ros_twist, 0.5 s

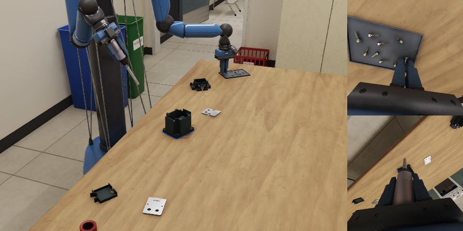R 411 -199 275, 41 33 -85, -11 94 31, 37. L 329 486 20, 0 1 -100, -30 -95 -1, 9. Base. Camera 1672 -908 737, -70 54 -46, 62 79 -2

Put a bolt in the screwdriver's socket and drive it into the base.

right_twist: {linear: {x: 0.000, y: 0.000, z: 0.000}, angular: {x: 0.00, y: 0.00, z: 0.00}}
right_gripper: {position: 0.027}
left_twist: {linear: {x: 0.000, y: 0.001, z: -0.015}, angular: {x: -0.02, y: -0.01, z: 0.02}}
left_gripper: {position: 0.010}
cmd_vel: {linear: {x: 0.000, y: 0.000}, angular: {z: 0.000}}
